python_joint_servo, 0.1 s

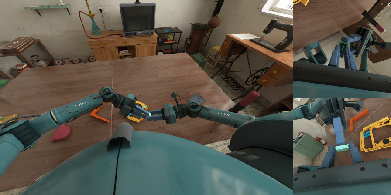R joints 14 60 -52 116 -47 30 -65, 338 -79 127, 17 96 -24, 85 -26 -45, 36. L joints 54 29 -78 91 -55 59 36, 346 -56 131, -45 -80 -40, 26 -54 80, 14. Torso joints 405. Base. Camera 104 -15 567, 62 -12 -77, -20 -98 0
right.servo_j([0.250, 1.039, -0.899, 2.032, -0.826, 0.525, -1.142])
right.gripper.move(0.036)
left.servo_j([0.935, 0.499, -1.362, 1.581, -0.963, 1.037, 0.634])
left.gripper.move(0.014)
torso.move(0.405)
base.move(0.000, 0.000, 0.000)

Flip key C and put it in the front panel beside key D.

right.gripper.move(0.030)
left.servo_j([0.934, 0.497, -1.364, 1.585, -0.966, 1.032, 0.637])
